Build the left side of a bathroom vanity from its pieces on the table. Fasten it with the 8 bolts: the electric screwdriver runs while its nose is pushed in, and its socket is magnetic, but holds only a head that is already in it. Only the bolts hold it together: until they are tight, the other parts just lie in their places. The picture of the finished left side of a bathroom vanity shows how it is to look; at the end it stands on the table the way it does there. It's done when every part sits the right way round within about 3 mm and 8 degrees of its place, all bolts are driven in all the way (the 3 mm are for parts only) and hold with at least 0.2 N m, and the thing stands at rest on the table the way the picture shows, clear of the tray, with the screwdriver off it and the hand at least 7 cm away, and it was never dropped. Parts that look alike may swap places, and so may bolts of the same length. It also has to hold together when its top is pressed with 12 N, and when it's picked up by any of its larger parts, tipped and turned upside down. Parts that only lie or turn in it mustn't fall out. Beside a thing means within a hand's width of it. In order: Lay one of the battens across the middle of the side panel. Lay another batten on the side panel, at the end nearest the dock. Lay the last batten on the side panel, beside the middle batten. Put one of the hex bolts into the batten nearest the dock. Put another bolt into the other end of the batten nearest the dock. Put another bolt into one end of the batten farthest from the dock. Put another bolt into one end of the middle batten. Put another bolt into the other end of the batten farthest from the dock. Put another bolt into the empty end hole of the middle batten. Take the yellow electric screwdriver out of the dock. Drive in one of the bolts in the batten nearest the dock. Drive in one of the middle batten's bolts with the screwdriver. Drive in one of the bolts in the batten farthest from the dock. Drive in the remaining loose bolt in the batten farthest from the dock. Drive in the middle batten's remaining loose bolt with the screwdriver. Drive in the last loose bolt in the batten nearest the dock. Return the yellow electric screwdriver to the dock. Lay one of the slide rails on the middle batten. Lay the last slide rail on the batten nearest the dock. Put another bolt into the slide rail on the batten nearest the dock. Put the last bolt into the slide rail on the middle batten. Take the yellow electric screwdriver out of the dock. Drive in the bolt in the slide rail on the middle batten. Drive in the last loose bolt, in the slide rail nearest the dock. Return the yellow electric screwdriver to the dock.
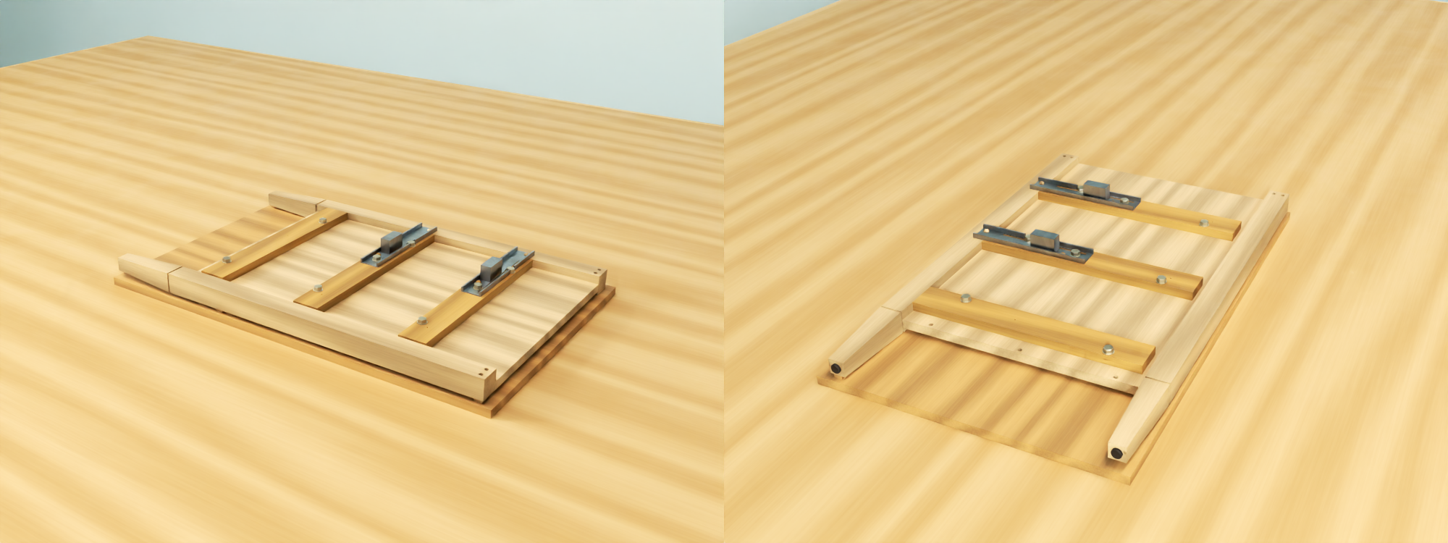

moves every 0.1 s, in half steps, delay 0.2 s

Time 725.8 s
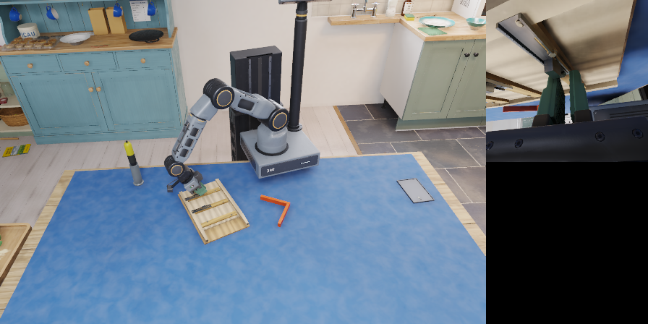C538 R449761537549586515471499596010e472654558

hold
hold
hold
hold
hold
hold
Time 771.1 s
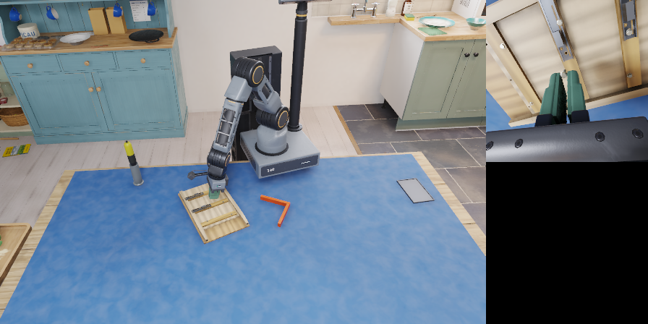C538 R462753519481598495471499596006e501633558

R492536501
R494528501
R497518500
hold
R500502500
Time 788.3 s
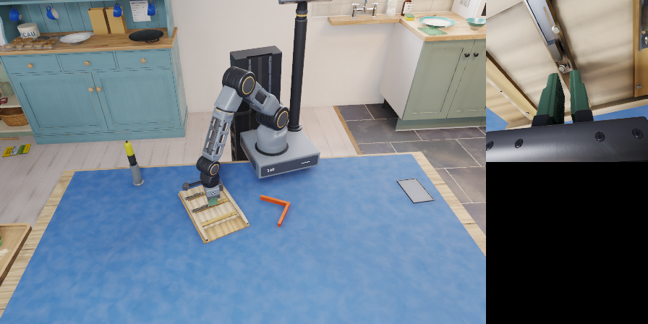C538 R461760519502600501472499596011e492640554

R502490501504500482500
R502496501502500491500
hold
hold
hold
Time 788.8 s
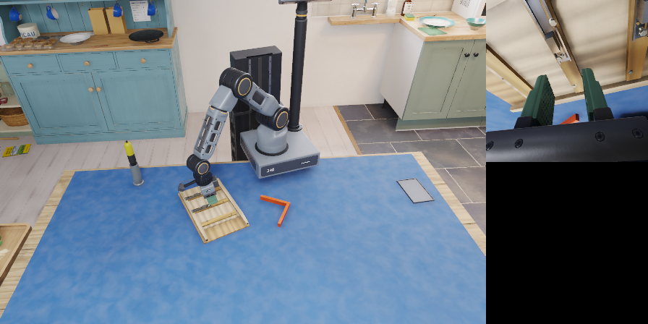C538 R461756520519598506472500596036e489642554

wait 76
R495500496499498504508
R486502492494496513500
R476504486490494525500
R465506483487490533500
R458508482485488542500
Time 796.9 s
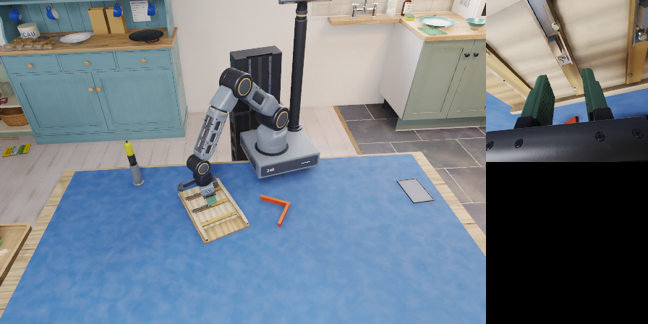C538 R459757519515599505470500595036e489642554

R455508482483486548500
R461504482484486543500
R471504485485490532500
R480504489491494521500
R489504494494496513500
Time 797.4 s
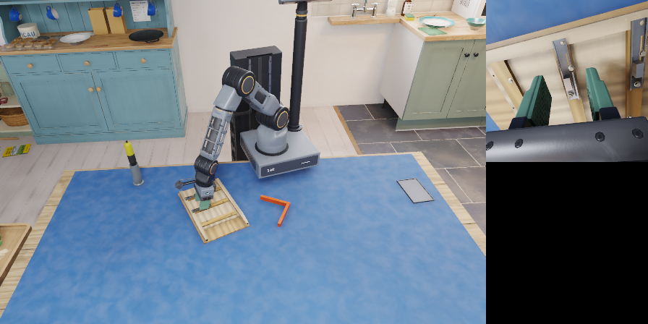C538 R449758514480597491459500591044e492640554

R491502495495496509500
R495500496497498508500
R497500498498498506500
R497500498
R496500499499500502500
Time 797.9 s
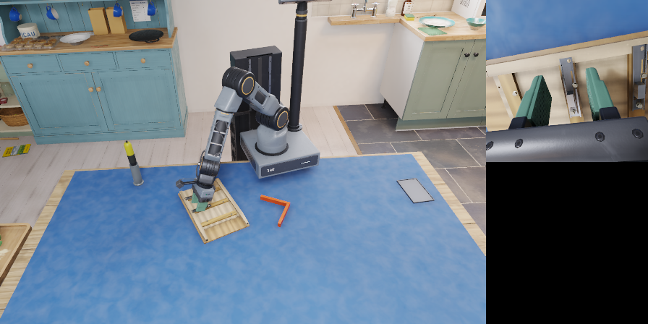C538 R446759512468593484456500590044e492641553

hold
hold
hold
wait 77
R502496501
R502488501502500501500
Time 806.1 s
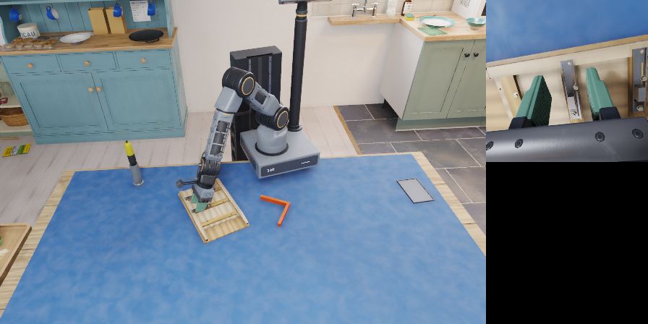C538 R445759512467593483455500589044e492641553

R511488506510500500500
R525494510524502496467
R537502514533504490500
R544506519536504483500
R544506519534504476500
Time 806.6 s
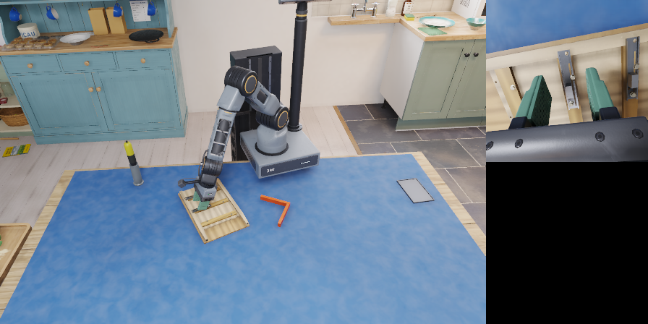C538 R449757514468594494456491589044e494640553

R540506517527506473500
R533506513520506475500
R524506509515506478500
R516508505511504483500
R508512503
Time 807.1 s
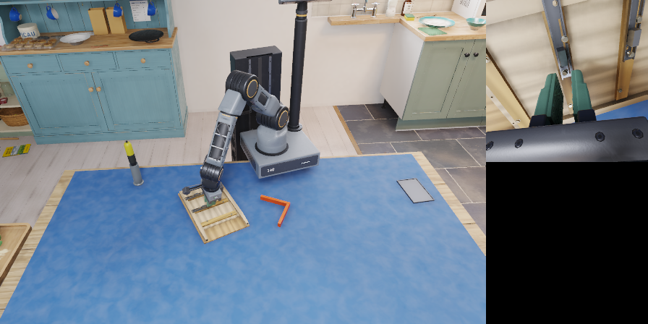C538 R459759518488597519457477587011e495642549

hold
R499504502
hold
hold
hold
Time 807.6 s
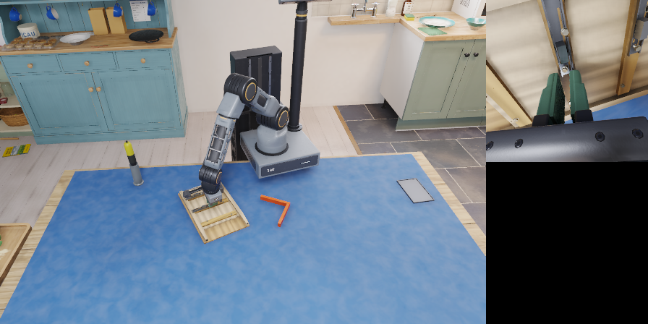C538 R460761519494597523456477587011e493644547

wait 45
R502502501
R502504504
R502506504
R500506503
R500506503
R499504502
R499502502
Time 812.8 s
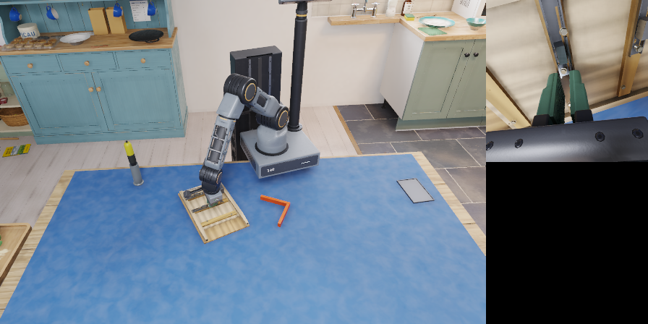C538 R460762519494597523456477587011e493645547

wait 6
R500500500500500500503
hold
R500500497
hold
R501502498500500500495
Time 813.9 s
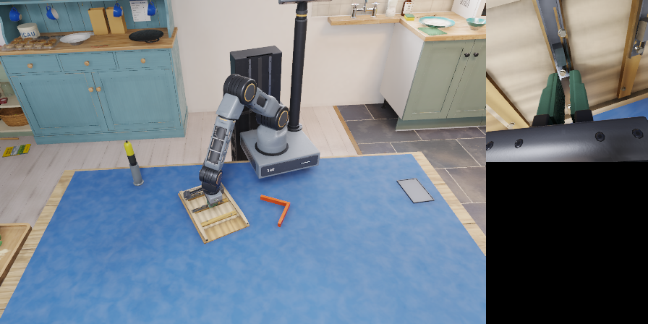C538 R460762520494597523456477587011e493645547

R500502500
R499502502
R499502502500500500504
hold
R500500500501500498515
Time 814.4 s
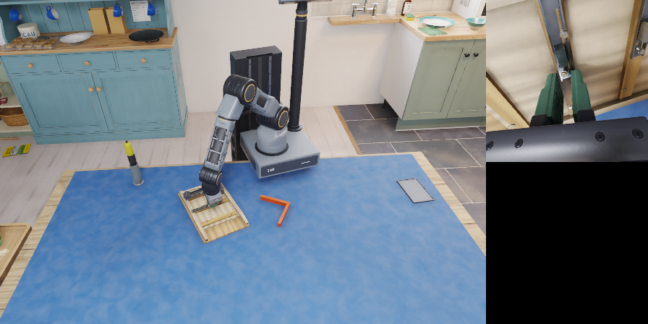C538 R460763519494597523456477587014e493645547

hold
R500500500500500500494
hold
hold
hold
